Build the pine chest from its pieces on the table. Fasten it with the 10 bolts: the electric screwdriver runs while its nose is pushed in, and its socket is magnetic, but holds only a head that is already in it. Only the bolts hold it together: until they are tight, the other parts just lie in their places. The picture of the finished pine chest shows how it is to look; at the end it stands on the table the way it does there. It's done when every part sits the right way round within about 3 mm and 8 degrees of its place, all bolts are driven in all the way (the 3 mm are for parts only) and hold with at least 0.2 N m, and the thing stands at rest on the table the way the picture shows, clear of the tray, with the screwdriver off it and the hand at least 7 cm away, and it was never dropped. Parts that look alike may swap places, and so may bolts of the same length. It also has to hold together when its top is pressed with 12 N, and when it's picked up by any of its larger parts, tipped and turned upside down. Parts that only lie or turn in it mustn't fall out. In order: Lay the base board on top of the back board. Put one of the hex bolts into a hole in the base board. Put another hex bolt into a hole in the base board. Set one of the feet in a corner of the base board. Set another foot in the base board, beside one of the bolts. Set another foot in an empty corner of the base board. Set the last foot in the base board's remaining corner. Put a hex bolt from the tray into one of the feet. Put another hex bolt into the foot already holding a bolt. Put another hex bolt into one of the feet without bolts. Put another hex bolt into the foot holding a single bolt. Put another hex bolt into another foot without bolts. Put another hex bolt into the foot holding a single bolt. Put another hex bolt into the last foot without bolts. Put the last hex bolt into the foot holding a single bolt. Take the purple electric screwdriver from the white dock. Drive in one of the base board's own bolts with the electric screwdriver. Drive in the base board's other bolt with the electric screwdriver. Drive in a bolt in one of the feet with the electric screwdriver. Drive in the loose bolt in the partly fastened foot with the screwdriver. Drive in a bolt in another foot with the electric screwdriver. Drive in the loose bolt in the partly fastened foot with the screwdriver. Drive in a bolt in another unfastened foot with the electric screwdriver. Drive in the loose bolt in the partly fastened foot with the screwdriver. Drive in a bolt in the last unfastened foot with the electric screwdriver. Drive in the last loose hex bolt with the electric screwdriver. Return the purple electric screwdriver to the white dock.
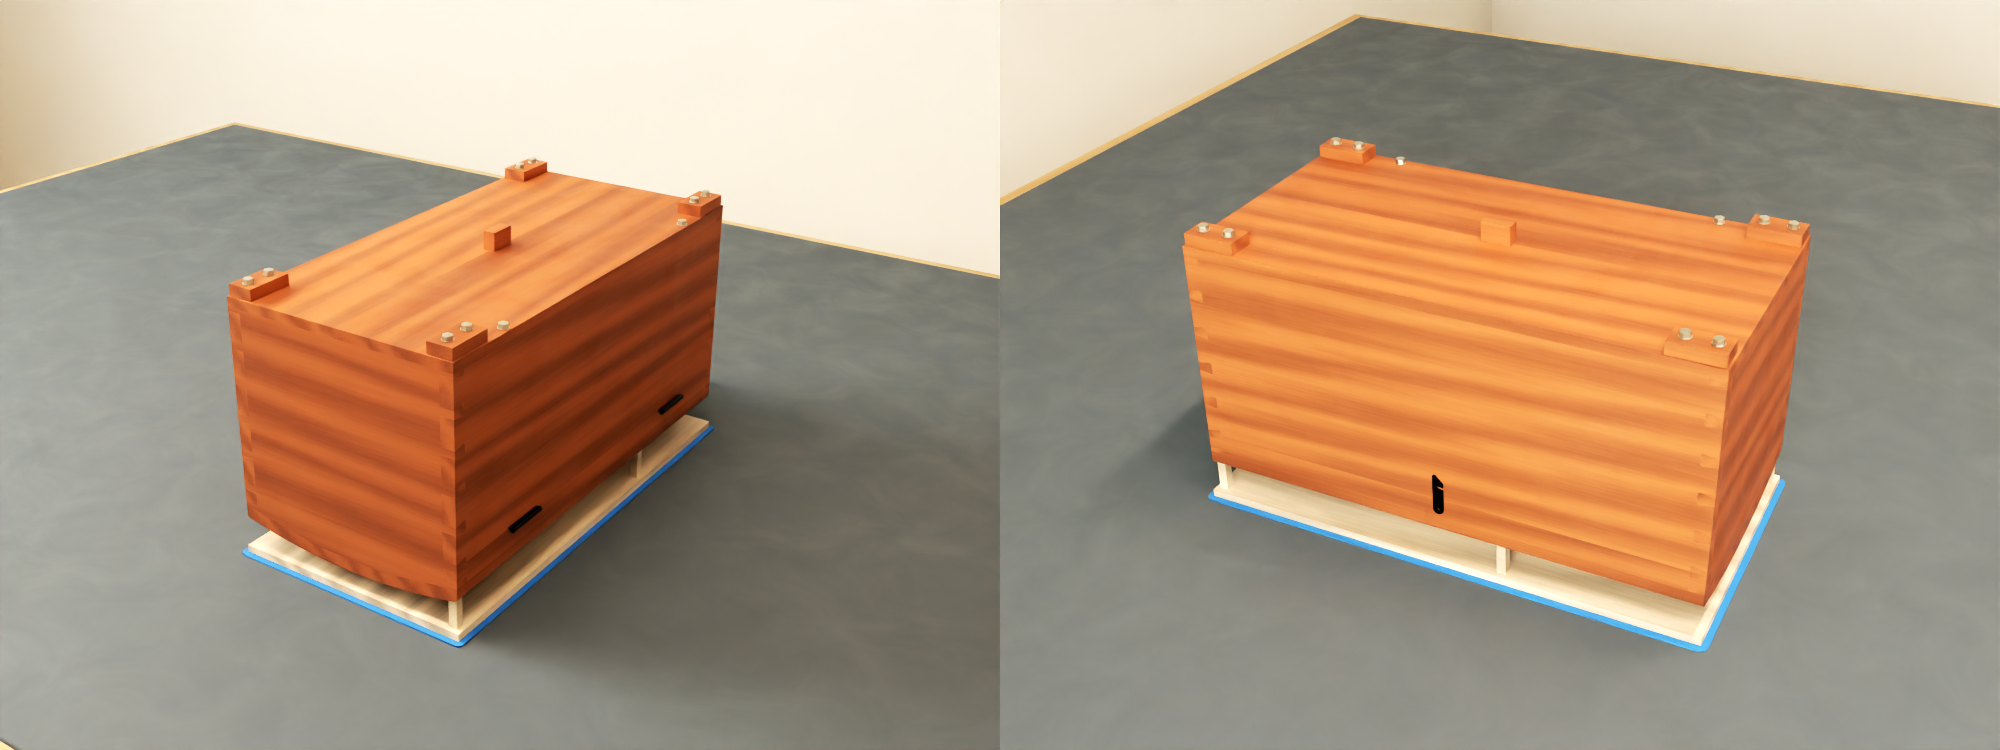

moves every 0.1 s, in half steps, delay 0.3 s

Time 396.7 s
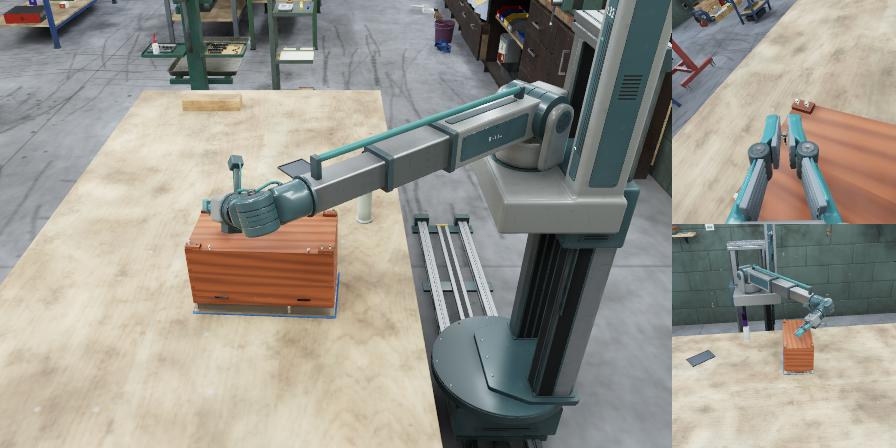C533 R431669524447537576585519550006e483648497

R493528458524492495500
R494528479
R497524490
R499516496
hold
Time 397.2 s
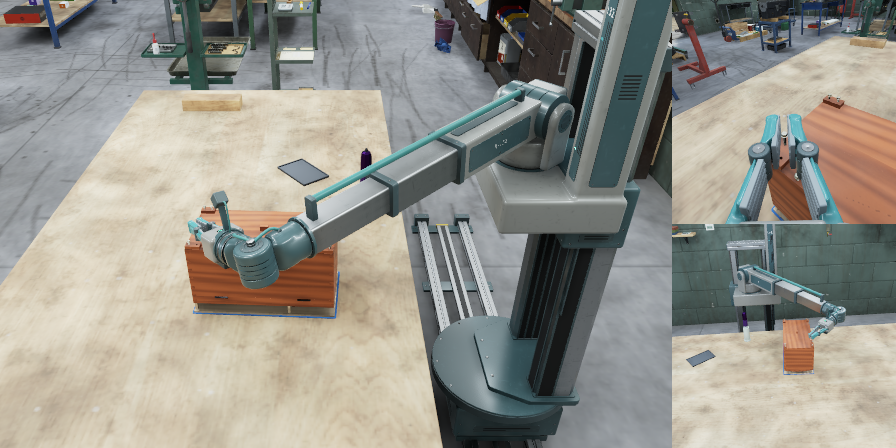C533 R427672508441518578579496561006e482660480

hold
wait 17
R499500498502500501500
R499500496
hold
hold
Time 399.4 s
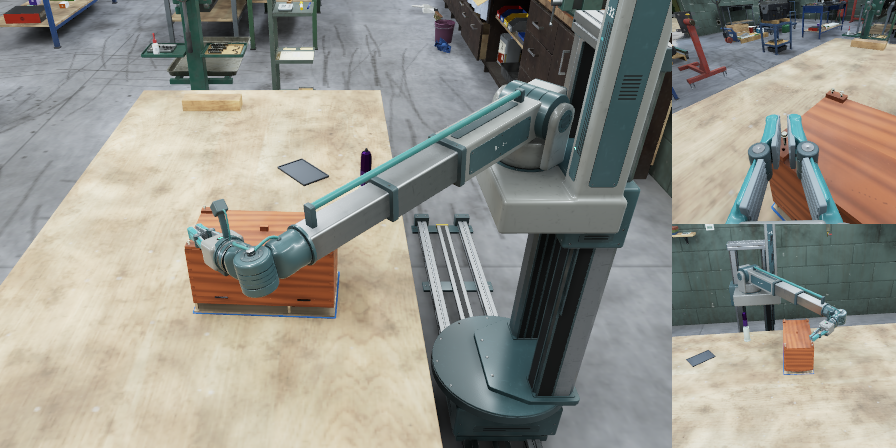C533 R427674508440517578579495561006e482664479

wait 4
R500502500
R500506500
R500512500
R500516500
R500516500
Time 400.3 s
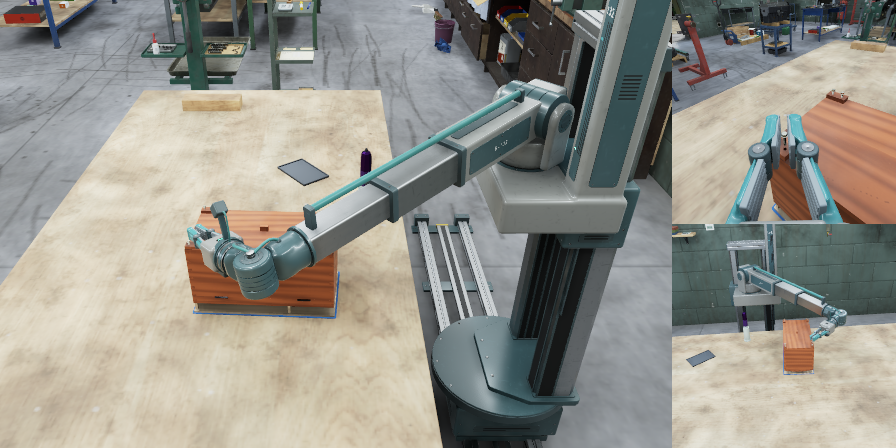C533 R427675507440516578579495561006e482664478

R500512500
hold
hold
hold
hold
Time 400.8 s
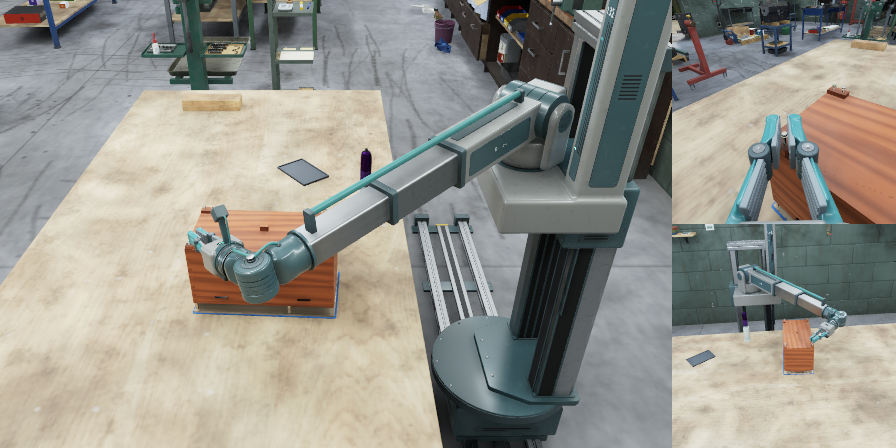C533 R427677507440516578579495561006e482666478

hold
hold
hold
R500502500
R500504500
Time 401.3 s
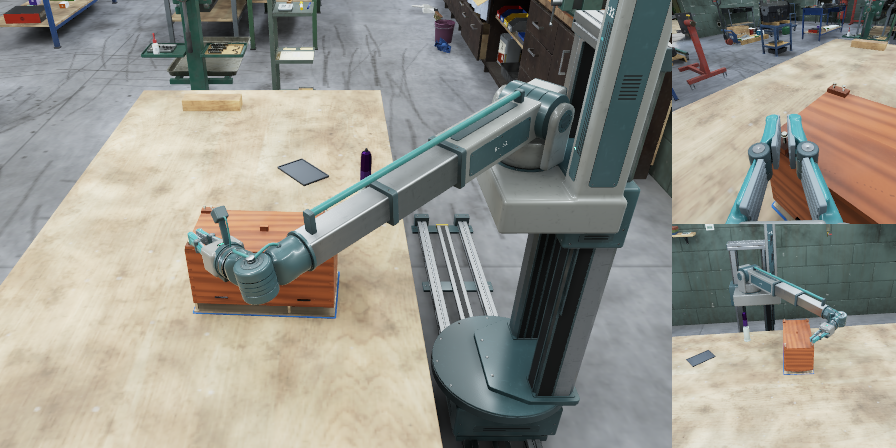C533 R427677507440516578579495561006e482667478

R500508500
hold
hold
hold
hold
hold
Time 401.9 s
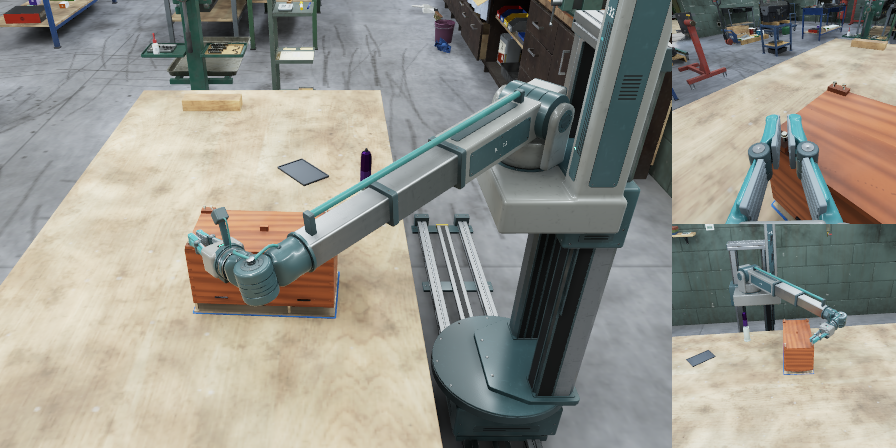C533 R427678507440516578579495561006e482667478

hold
hold
hold
hold
hold
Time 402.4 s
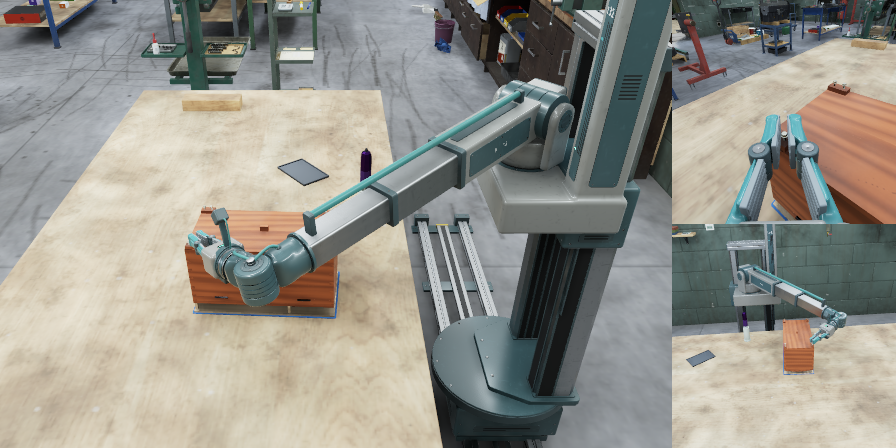C533 R427678507440516578579495561006e482668478

hold
hold
hold
hold
hold
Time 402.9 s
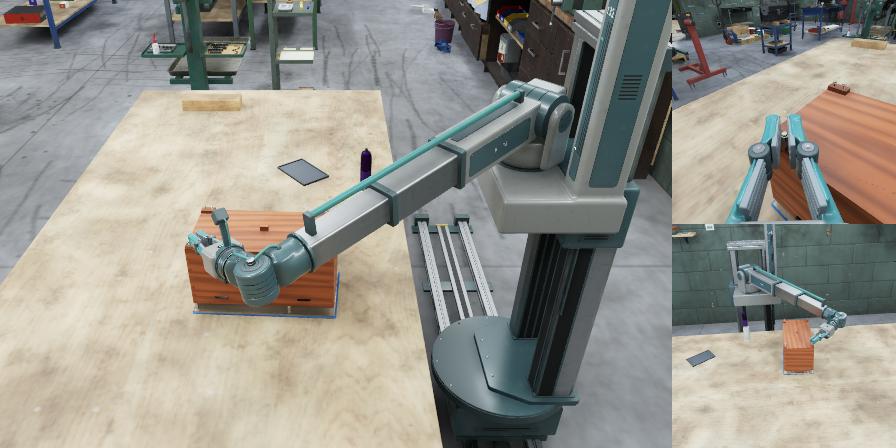C533 R427678507440516578579495561006e482668478

hold
hold
hold
hold
hold
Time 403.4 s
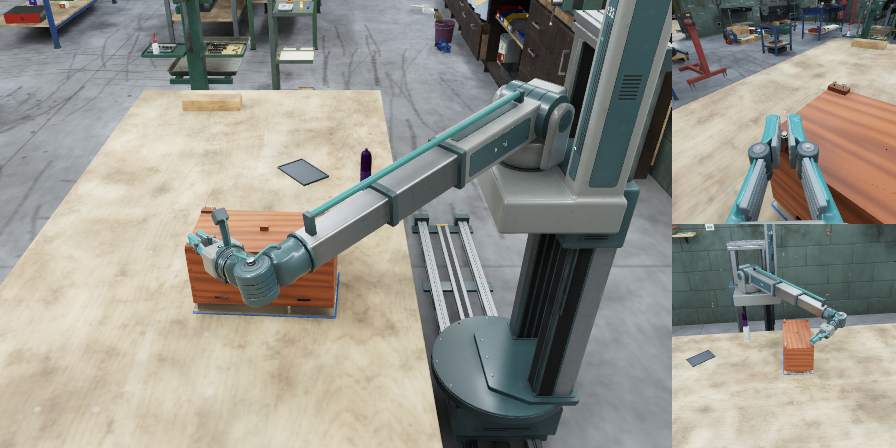C533 R427678507440516578579495561006e482668478

hold
hold
hold
hold
hold
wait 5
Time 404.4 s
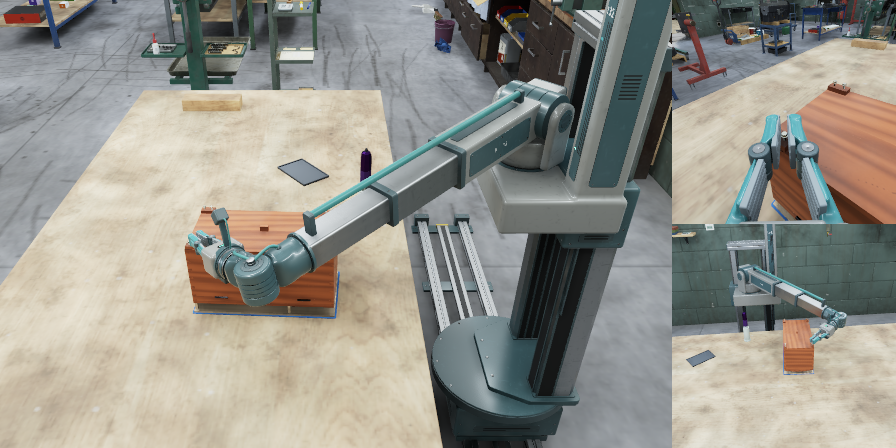C533 R427678507440516578579495561006e482668478

hold
hold
R500500500500500500514
R500500500500500500506
hold
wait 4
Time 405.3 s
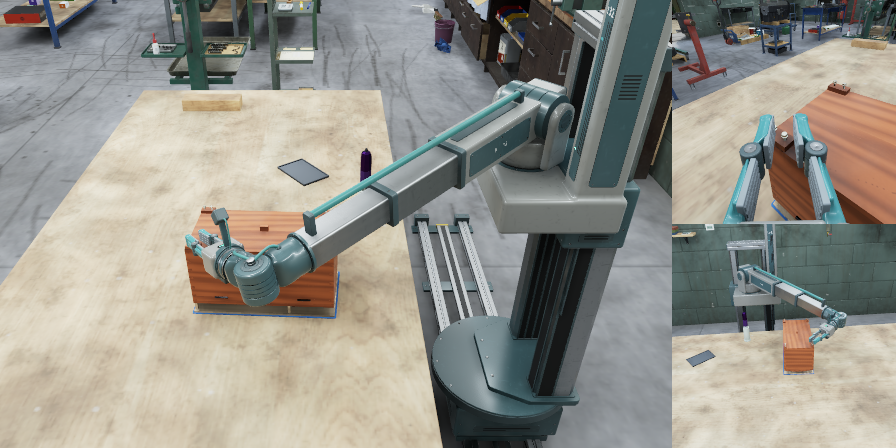C533 R427678507440516578579495561012e482668478

R500498500
R502494499
R500486500
R501476502
R499466502
R499462502
R500464500
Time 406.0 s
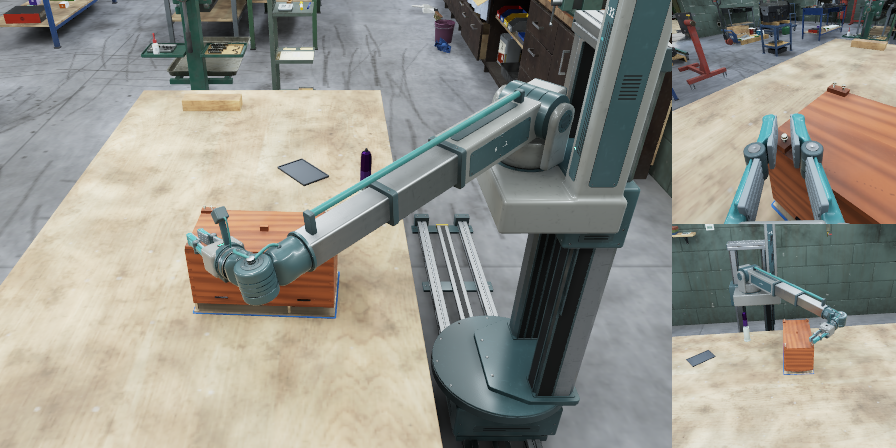C533 R427677507440516578579495561012e482667478

R499472498
R501482498
hold
hold
hold
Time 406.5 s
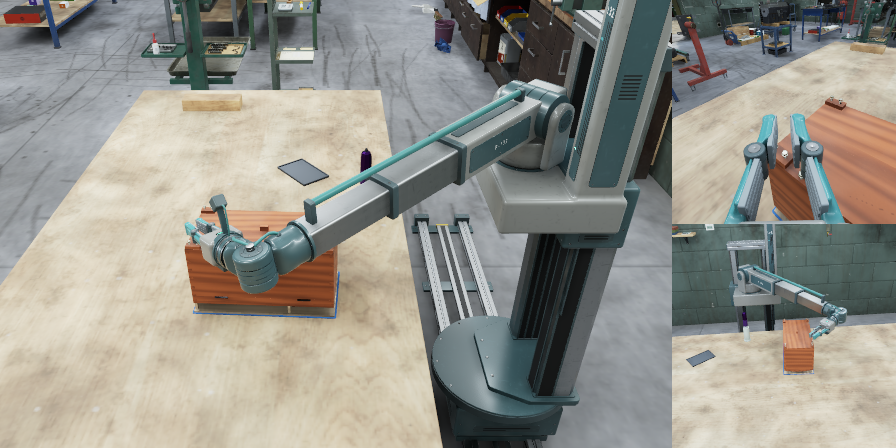C533 R427671507440516578579495561012e482661479

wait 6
B500501500
B500504500
B500510500
B500517500
B500524500
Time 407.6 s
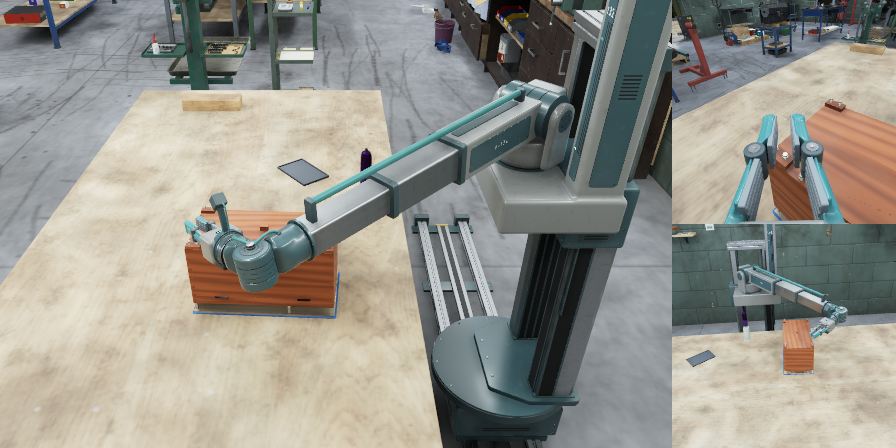C533 R427670507440516578579495561012e482660478

B500530501
B500535501
B500540501
B500546500
B500551500
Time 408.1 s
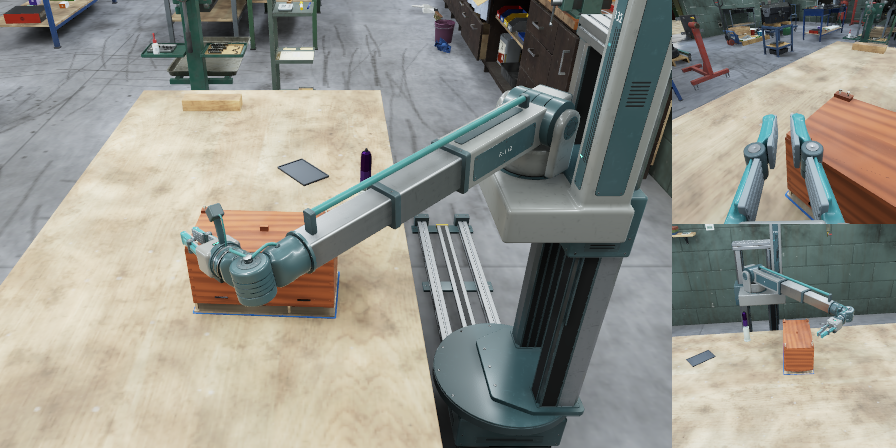C533 R427670495440516578579495561012e482660469

B500556501
B500559501
B500563501
B501567501
B501570501
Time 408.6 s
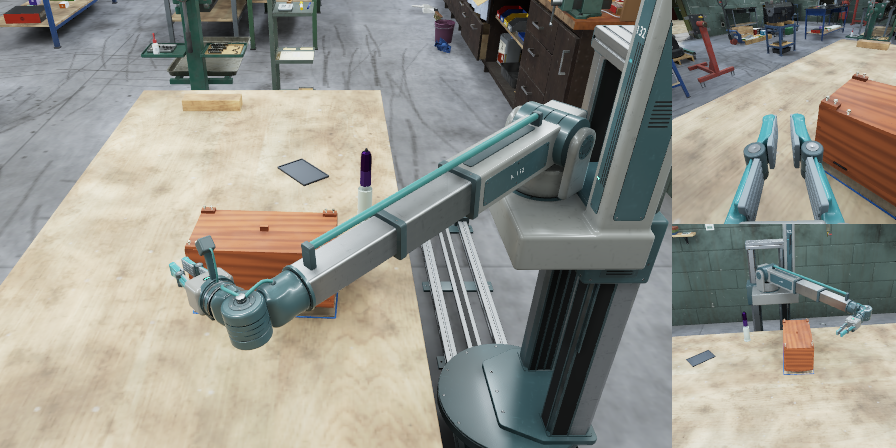C533 R427670469440516578579495562012e482660444

B500572501
B500574501
B501575501
B501576501
B500576501
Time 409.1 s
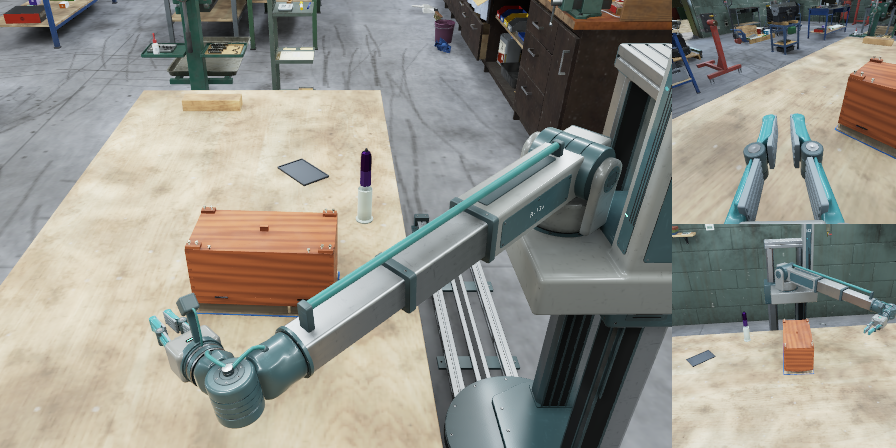C533 R427670432440516578579495562012e482660408

B500576501
B501575501
B501574500
B501572500
B501570501
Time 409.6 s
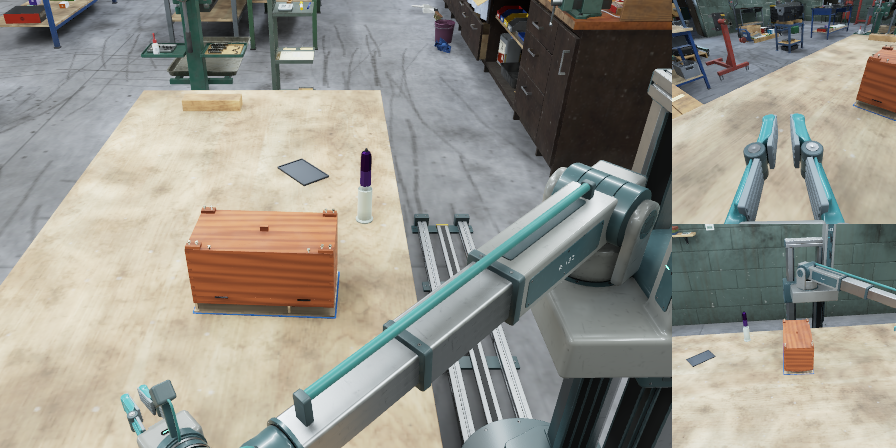C533 R427670391439516578578495562012e482660367

B501567501
B501564501
B501560501
B501556501
B500551501
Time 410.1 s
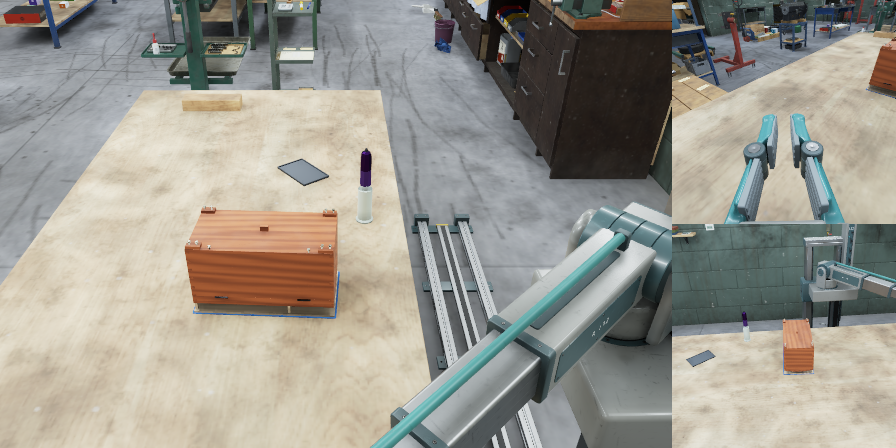C533 R426670354439516578578495562012e482660329

B500546500
B501541500
B501535500
B500529501
B500523501
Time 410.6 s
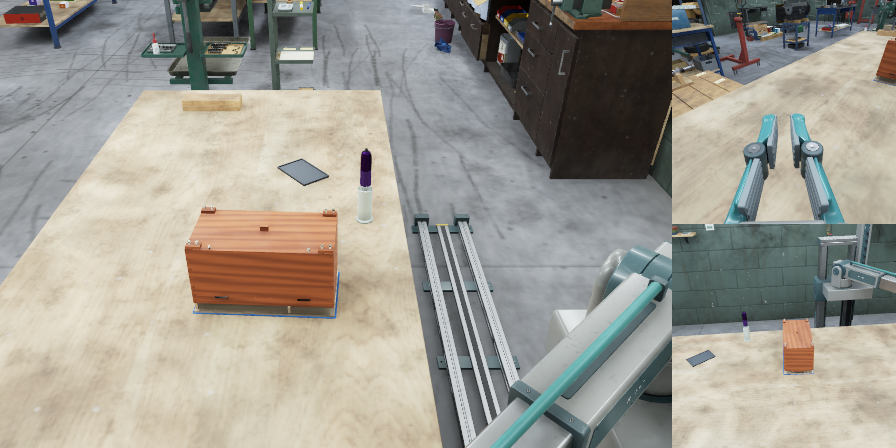C533 R427670326439516578578495562012e482660300

B501518500
B501512500
hold
hold
hold
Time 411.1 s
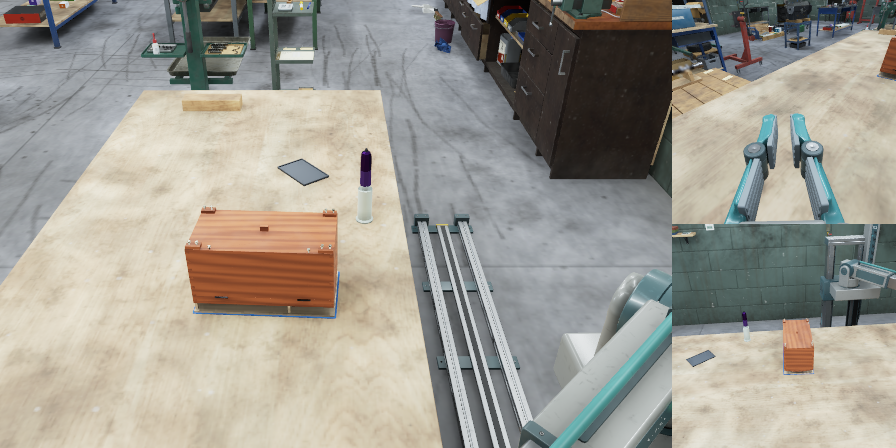C533 R426670313439516578578495562012e481660286

hold
hold
hold
hold
hold
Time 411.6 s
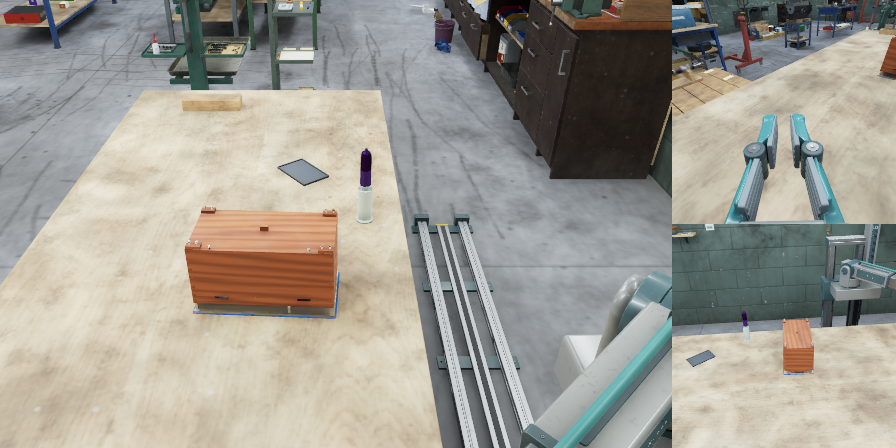C533 R426670312439516577578495563012e481660284

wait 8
R501500504
R503500512498502501500
R510500528496504499538
R517502553491506498500
R527504582489510497500
R533504609484514496500
R539502626481516497500
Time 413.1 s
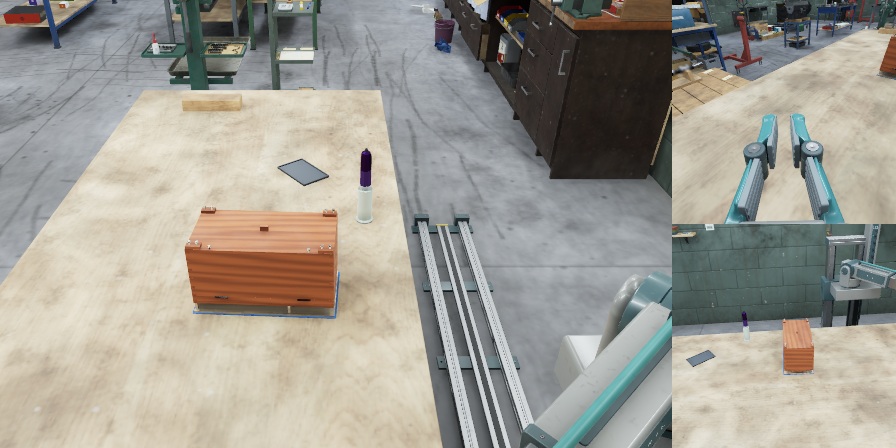C533 R427670313439517578578496562012e482660285

R543502638478518496500
R546500643478520496500
R548498642478520496500
R548496640479522498500
R549496638479522498500
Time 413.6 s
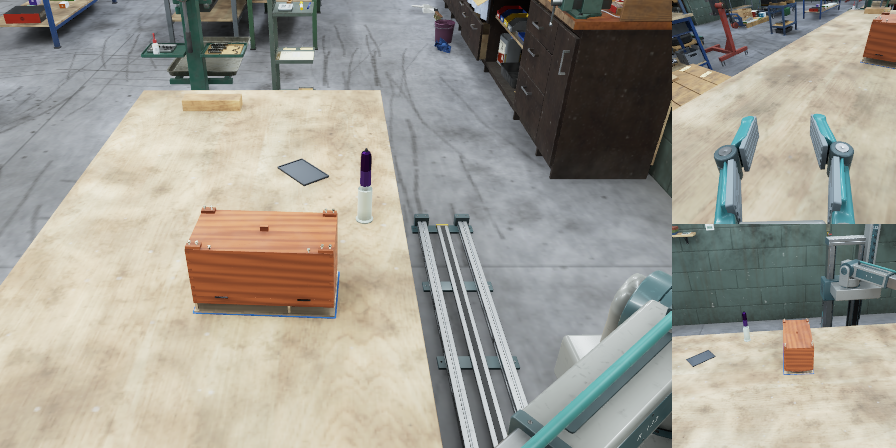C533 R432671330445525580583499556050e485656302

R549496636477524500500
R547500636477524500500
R548500640477526500500
R546500643477528500500
R547498645478528502500
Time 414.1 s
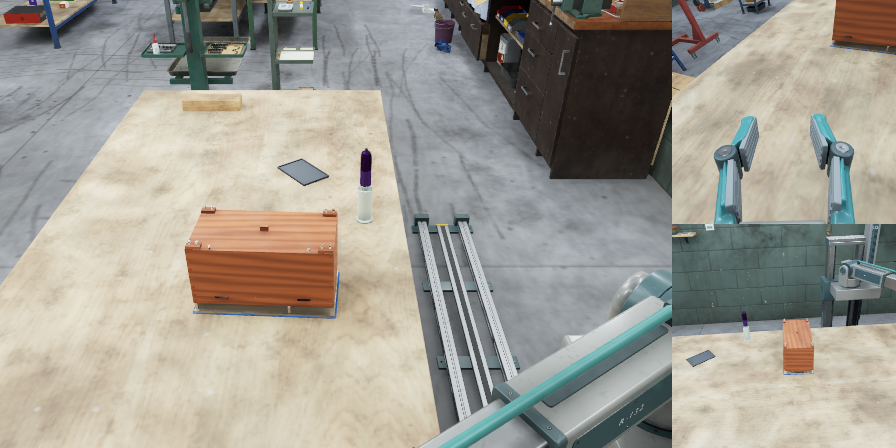C533 R442670360458539582590506543050e489649326

R547500645478528502500
R546500643478528502500
R548500642478530504500
R548498640478532504500
R547498638478532504500
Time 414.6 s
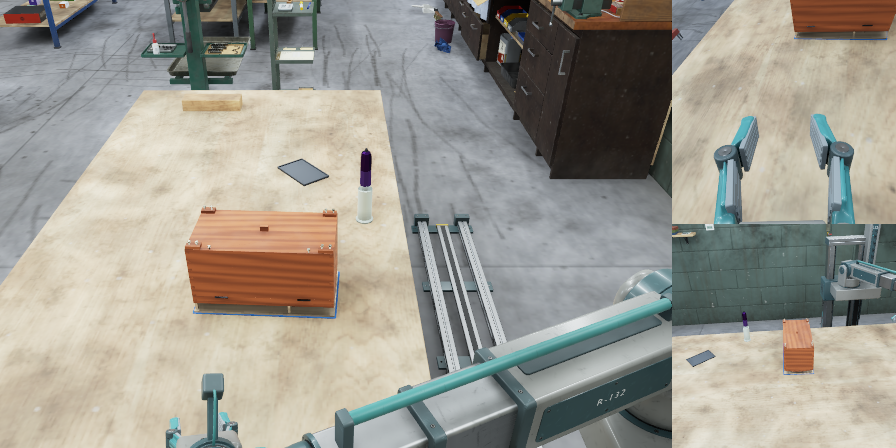C533 R451671388472551581596512525050e491643350

R547496636479534506500
R545494639481534505500
R546494641481534507500
R548494640481536507500
R548494640479536508500
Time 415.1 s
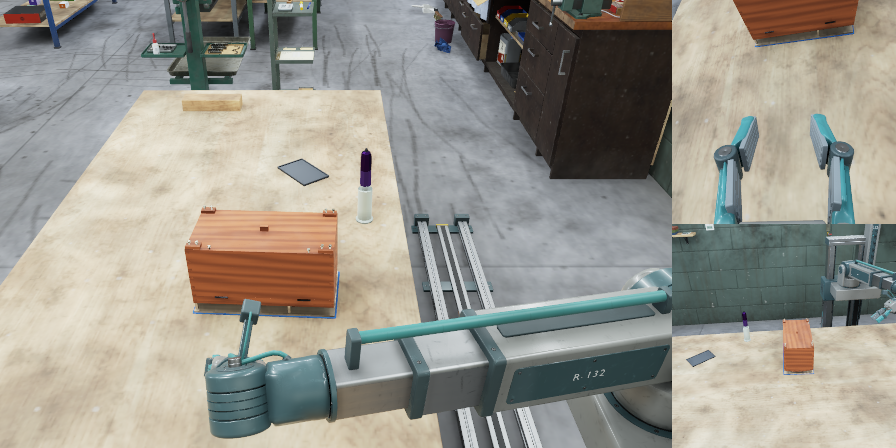C533 R461671415487563577599517503050e493637375

R546494643479536508500
R544494643479536508500
R544492641482538509500
R543490638482538509500
R547492638484538511500
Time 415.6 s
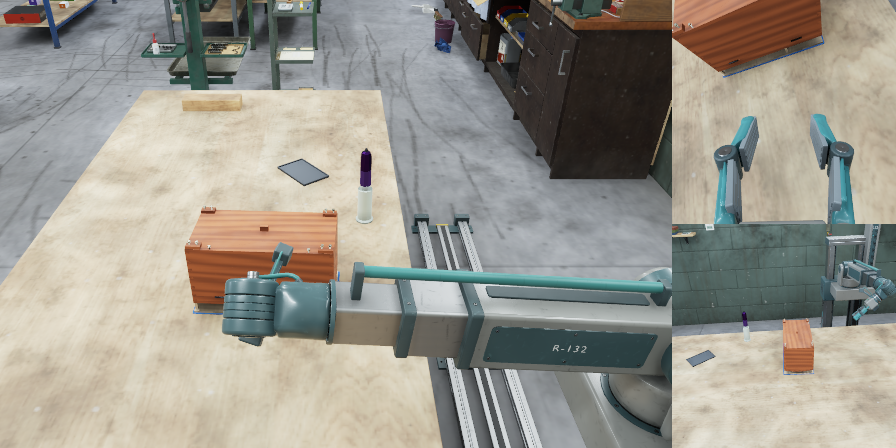C533 R470670442501572569595520478050e495632401

R548494640482538511500
R548494642482538511500
R546494641482538511500
R544496641484536511500
R544498641484536511500
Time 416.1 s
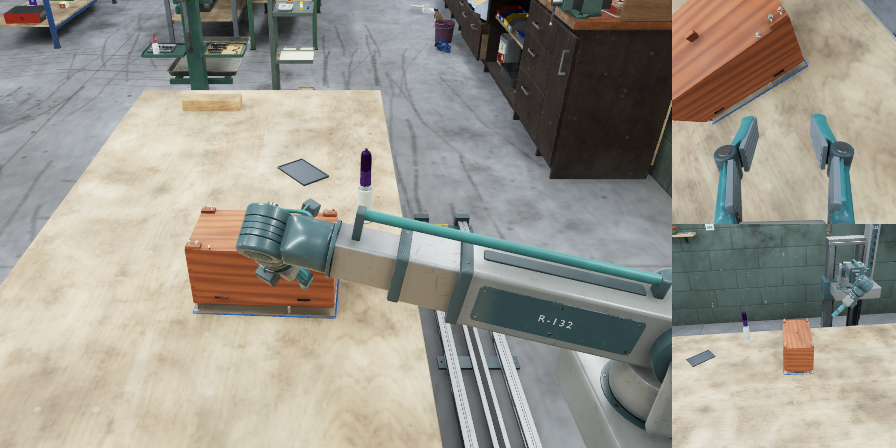C533 R479669469512581558585522452050e496627429

R546494641484536511500
R550492640484536511500
R551494637485534513500
R550498635485534513500
R546500635487534512500
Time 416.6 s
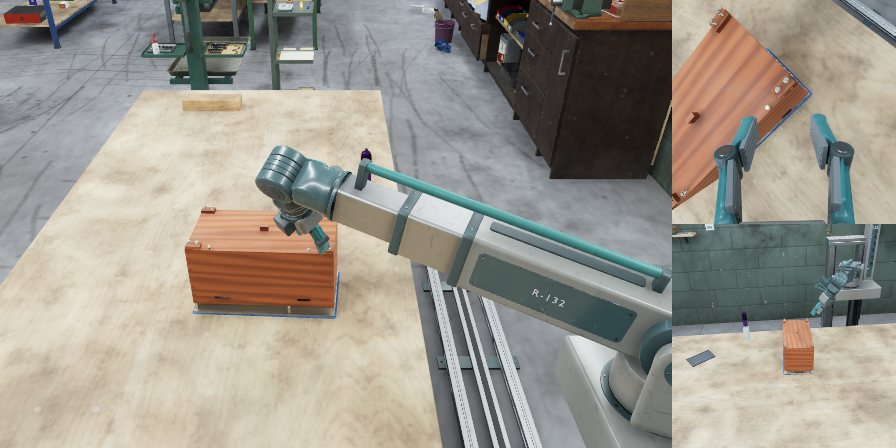C533 R488668497518588544569521431050e499622459

R542498636487534512500
R541496640487532512500
R542494642487532514500
R546492641485530514500
R545494639485530514500
